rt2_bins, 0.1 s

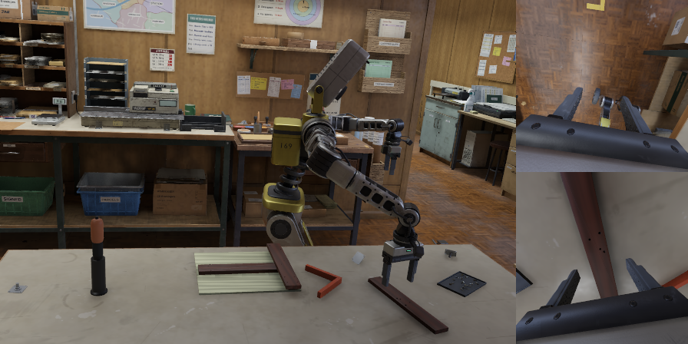R 288 -586 827, 0 0 -100, -90 -44 0, 84. L 421 260 943, 0 -1 -100, 10 -100 1, 68. Base. Camera -113 -1923 1515, -3 96 -28, 100 5 6

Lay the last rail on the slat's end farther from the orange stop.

0 129 127 126 128 128 128 61 128 128 128 128 128 128 96 128 128 128
